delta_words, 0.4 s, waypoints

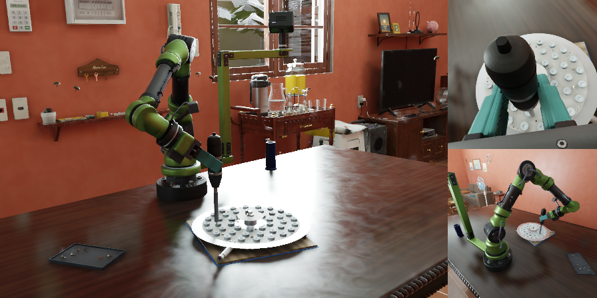R -36 277 1111, 73 62 30, 38 0 -93, 37. Camera 1228, -1 21 98, 100 3 0

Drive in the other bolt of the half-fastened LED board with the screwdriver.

R left 2 up 1 near 2 tipaway 0 close 37
